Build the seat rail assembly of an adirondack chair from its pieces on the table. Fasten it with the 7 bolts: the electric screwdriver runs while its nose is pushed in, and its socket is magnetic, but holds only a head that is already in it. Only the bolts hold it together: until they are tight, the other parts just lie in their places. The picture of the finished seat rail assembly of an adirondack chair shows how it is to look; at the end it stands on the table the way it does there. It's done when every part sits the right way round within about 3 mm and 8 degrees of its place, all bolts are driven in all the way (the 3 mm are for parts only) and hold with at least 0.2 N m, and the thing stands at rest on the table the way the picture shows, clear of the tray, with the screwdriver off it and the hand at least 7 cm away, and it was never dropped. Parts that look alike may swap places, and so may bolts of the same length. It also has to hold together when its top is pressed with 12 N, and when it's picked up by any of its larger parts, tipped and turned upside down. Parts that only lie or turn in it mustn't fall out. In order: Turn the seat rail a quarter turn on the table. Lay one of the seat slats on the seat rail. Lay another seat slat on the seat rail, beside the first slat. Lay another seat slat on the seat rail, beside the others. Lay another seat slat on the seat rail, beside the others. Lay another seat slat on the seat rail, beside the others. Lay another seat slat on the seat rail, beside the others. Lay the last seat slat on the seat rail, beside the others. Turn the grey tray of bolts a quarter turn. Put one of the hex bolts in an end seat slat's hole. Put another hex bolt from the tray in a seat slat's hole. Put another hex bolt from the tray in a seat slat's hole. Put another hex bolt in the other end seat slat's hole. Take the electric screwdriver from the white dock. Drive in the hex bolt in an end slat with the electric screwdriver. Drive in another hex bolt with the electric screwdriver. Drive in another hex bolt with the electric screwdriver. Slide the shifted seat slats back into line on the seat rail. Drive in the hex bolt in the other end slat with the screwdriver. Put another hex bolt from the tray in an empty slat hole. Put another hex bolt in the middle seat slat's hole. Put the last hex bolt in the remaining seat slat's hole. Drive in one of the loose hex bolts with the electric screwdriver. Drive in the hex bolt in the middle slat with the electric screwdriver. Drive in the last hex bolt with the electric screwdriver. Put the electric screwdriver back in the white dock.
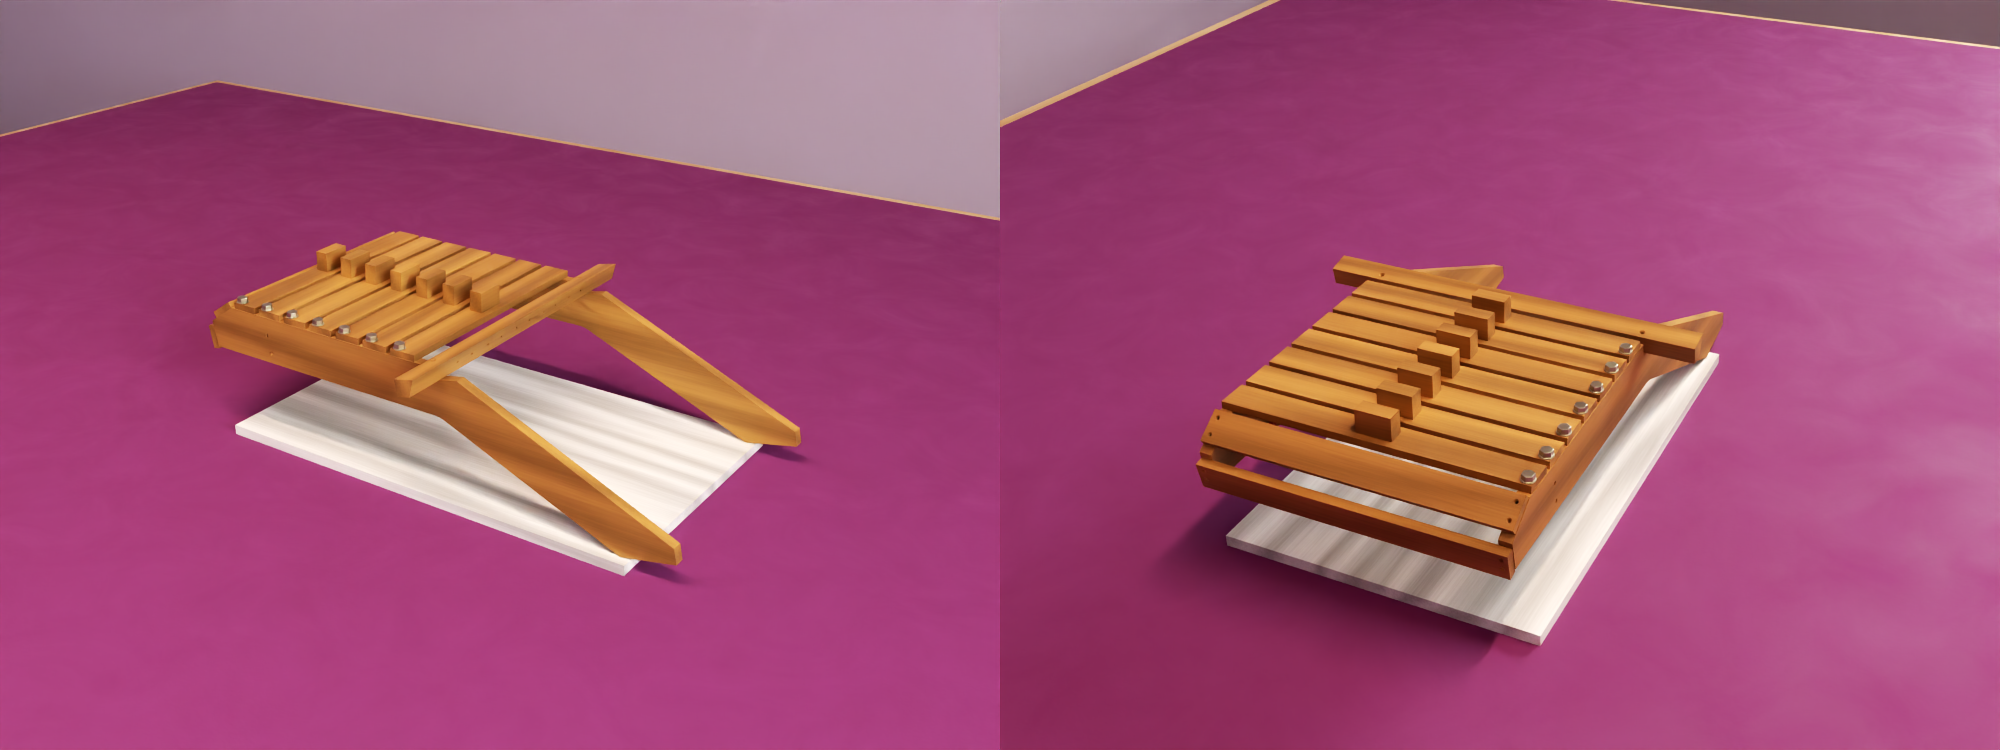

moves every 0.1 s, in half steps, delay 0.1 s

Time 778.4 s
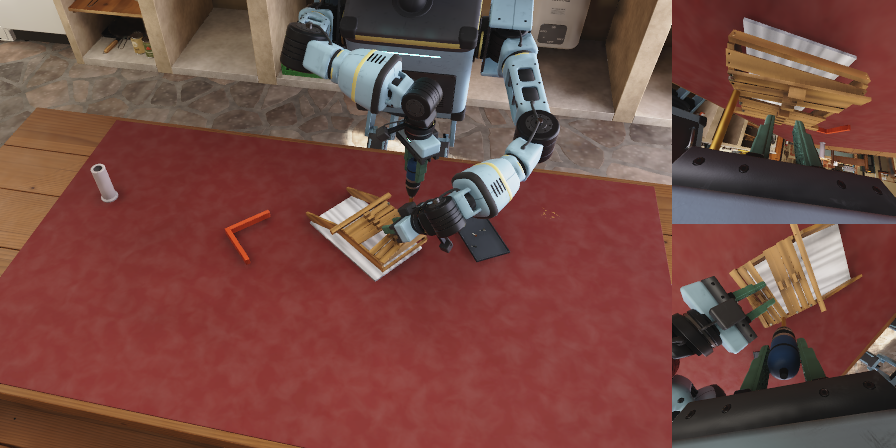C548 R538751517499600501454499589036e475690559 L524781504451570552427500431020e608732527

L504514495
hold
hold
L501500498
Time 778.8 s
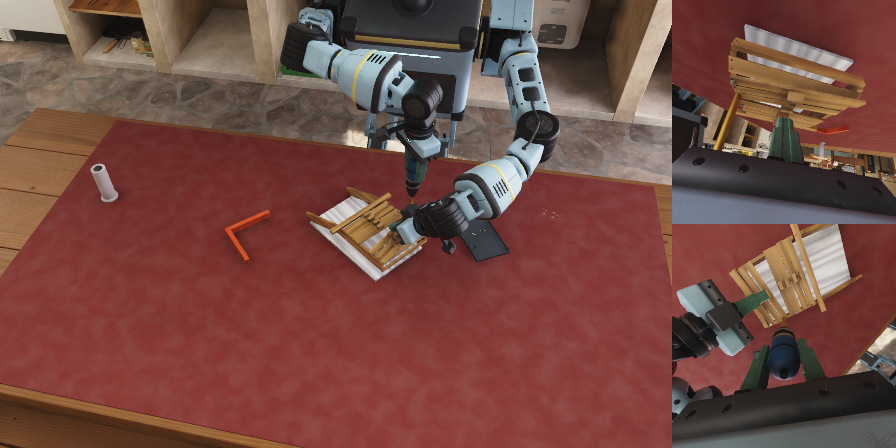C548 R538751517499600501454499589036e475690559 L525782503451569552427500431000e608732527

hold
hold
hold
hold
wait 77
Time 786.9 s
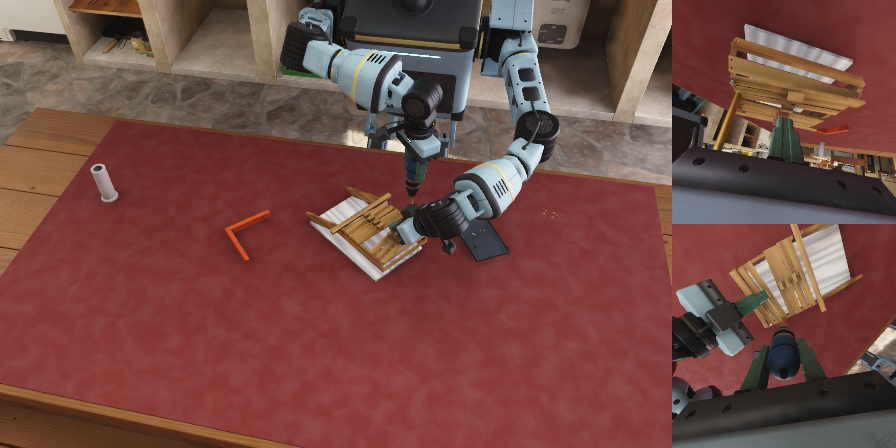C548 R538751517499600501454499589036e475690559 L525782503451570552427500431000e608732527

hold
hold
hold
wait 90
L497508501
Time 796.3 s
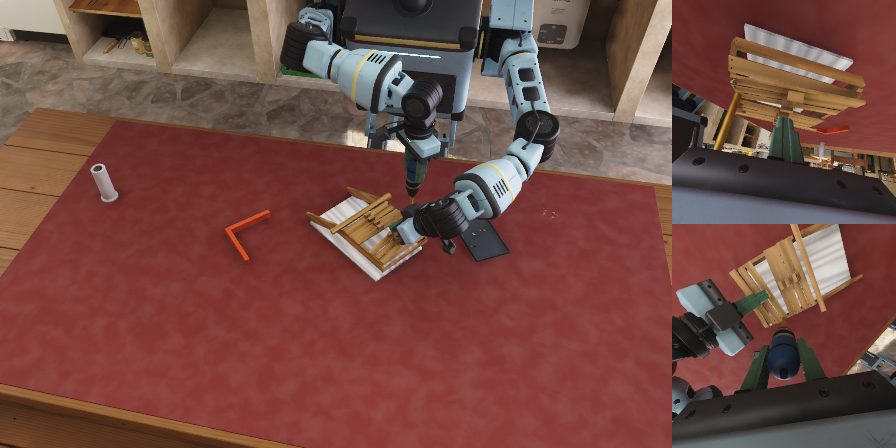C548 R538751517499600501454499589036e475690559 L525782503451570552427500431000e608732527

L492516506
L490516505
L492512504
R498506499 L497510503
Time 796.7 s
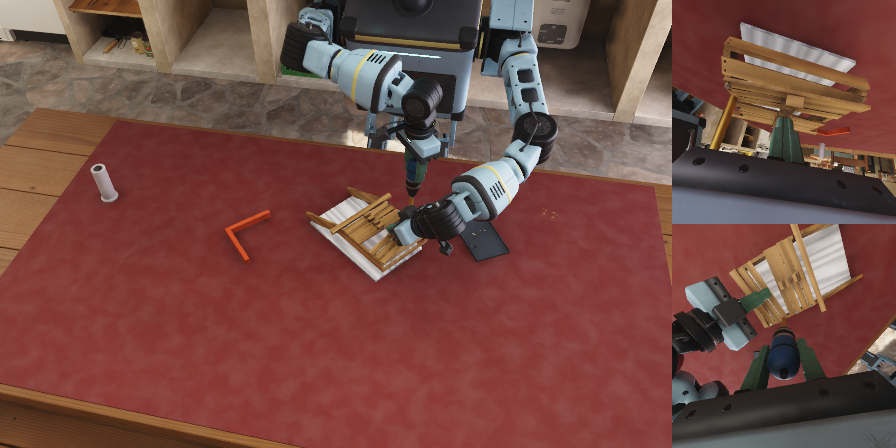C548 R538751517499600501454499589036e475690559 L524785504451570552427500431000e607733528

R495500503 L501514503
R495498503 L504518501
R497498501 L506526502501500498500e498504499
L506528502
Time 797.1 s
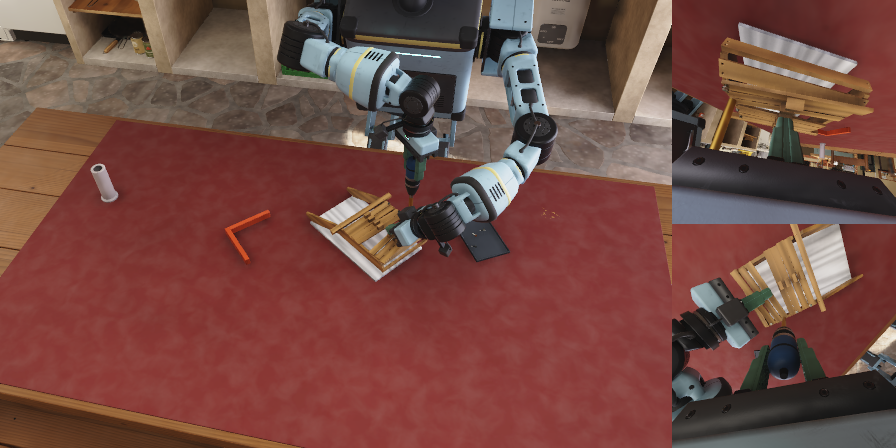C548 R537750517500600499454501589036e473689559 L524785505450569552427499431000e607734528

R501504498
R499508497 L504528501
R499512497
R499512497
